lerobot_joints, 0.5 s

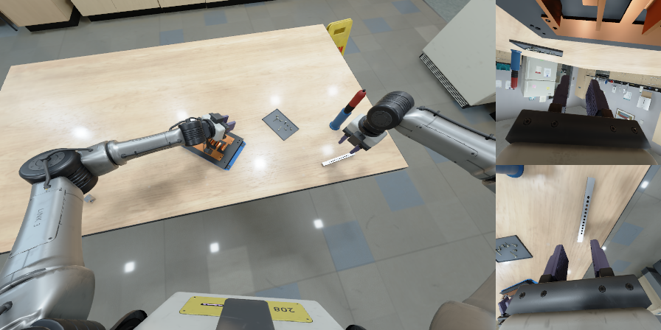R joints 86 59 -96 102 86 -81 92, 513 -338 131, 0 0 -100, -74 -67 0, 40. L joints 66 42 -90 100 30 -27 -133, 608 102 88, 64 -56 -53, 66 75 0, 30. Torso joints 280. Base. Camera 216 3 643, 36 2 -93, 5 -100 0
{"right_j1.pos": 85.9, "right_j2.pos": 58.8, "right_j3.pos": -96.4, "right_j4.pos": 102.3, "right_j5.pos": 85.8, "right_j6.pos": -80.7, "right_j7.pos": 92.0, "right_grip.pos": 42, "left_j1.pos": 66.4, "left_j2.pos": 41.6, "left_j3.pos": -90.0, "left_j4.pos": 100.0, "left_j5.pos": 30.0, "left_j6.pos": -26.7, "left_j7.pos": -132.9, "left_grip.pos": 32, "t1.pos": 279.8, "forward.pos": 0.0, "left.pos": 0.0, "turn_left.pos": 0.0}

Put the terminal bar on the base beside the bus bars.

{"right_j1.pos": 80.0, "right_j2.pos": 58.0, "right_j3.pos": -99.2, "right_j4.pos": 102.6, "right_j5.pos": 80.7, "right_j6.pos": -74.0, "right_j7.pos": 111.6, "right_grip.pos": 30, "left_j1.pos": 66.6, "left_j2.pos": 41.6, "left_j3.pos": -90.0, "left_j4.pos": 100.1, "left_j5.pos": 30.1, "left_j6.pos": -26.8, "left_j7.pos": -132.9, "left_grip.pos": 32, "t1.pos": 278.6, "forward.pos": 0.3, "left.pos": 0.0, "turn_left.pos": 0.0}
